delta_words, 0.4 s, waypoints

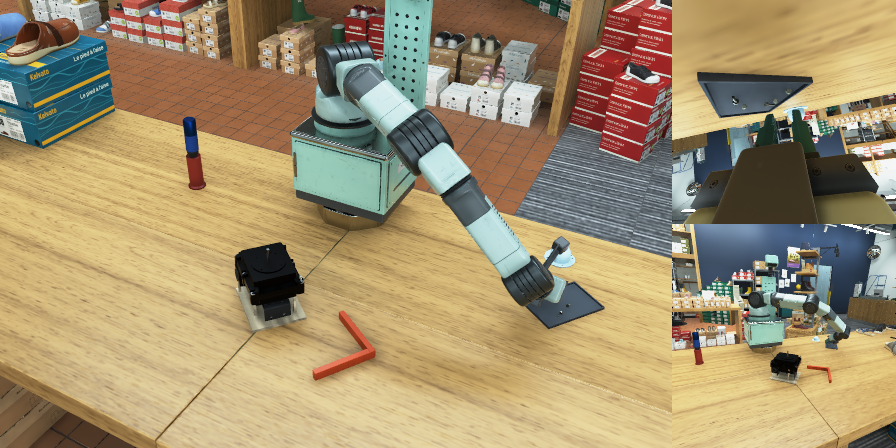R 449 931 1122, 44 60 67, -82 -3 57, 24. Camera 973, 0 57 82, 100 0 0

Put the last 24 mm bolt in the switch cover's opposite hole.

R right 9 down 4 away 1 ccw 1 tipright 2
